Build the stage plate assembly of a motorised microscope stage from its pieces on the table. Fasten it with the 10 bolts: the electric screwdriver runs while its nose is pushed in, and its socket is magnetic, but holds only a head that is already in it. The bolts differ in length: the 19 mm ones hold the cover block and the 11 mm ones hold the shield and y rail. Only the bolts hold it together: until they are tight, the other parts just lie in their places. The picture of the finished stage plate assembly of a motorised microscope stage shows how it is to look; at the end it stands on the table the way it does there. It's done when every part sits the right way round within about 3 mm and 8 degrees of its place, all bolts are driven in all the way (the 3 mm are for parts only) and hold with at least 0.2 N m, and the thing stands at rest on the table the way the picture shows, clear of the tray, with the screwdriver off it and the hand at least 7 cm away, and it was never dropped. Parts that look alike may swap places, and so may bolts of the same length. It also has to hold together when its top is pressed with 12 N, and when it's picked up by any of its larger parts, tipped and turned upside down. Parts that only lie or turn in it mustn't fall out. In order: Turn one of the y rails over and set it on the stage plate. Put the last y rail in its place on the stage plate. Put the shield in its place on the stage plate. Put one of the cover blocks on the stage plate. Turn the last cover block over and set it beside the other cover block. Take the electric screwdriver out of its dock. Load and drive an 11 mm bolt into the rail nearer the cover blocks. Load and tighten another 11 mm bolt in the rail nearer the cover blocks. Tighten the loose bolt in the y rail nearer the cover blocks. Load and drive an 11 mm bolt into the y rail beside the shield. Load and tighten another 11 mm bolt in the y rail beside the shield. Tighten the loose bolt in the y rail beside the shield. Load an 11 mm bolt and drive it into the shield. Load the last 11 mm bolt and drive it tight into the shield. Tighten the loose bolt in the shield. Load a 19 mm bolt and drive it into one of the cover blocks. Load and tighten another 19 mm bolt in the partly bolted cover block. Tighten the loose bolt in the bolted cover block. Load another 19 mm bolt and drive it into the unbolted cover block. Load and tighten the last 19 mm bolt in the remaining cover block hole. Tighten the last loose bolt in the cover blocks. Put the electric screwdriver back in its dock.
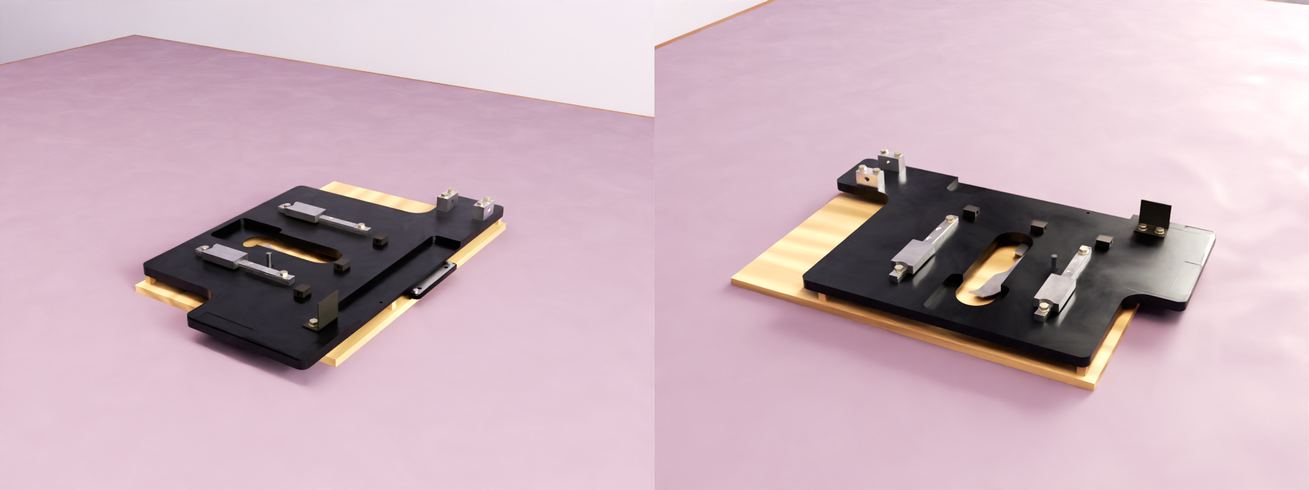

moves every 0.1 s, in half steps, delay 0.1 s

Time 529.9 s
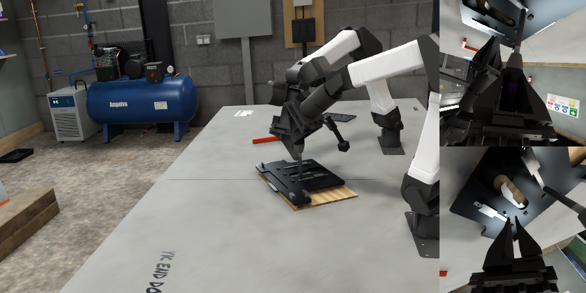C519 R547622557476594476469469410011 L546597539451559564425508435031

hold
hold
hold
hold
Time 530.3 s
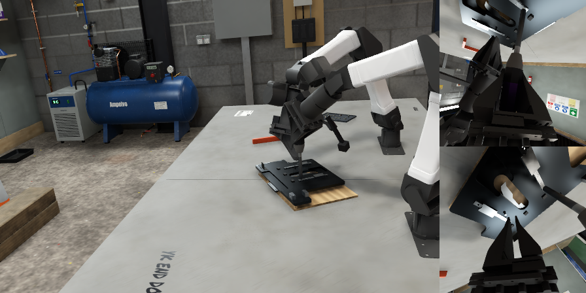C519 R547622557476594476469469410011 L546597539451559564425508435031

hold
hold
hold
hold
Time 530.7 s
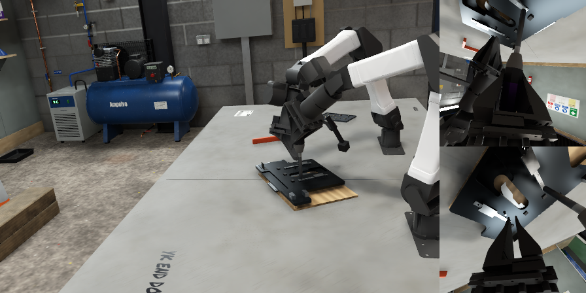C519 R547622557476594476469469410011 L546597539451559564425508435031

hold
hold
hold
hold
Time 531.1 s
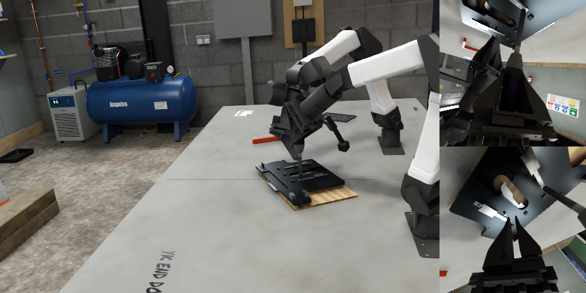C519 R547622557476594476469469410011 L546597539451559564425508435031

hold
hold
R489506497
hold
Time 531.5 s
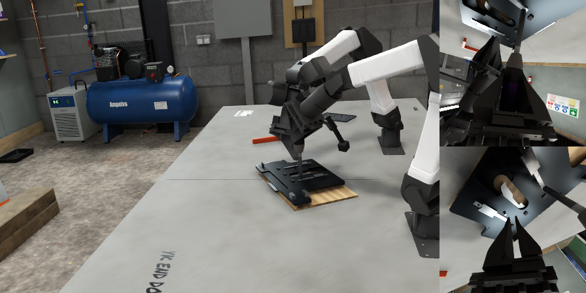C519 R547622557476594476469469410011 L546597539451559564425508435031

hold
hold
hold
hold
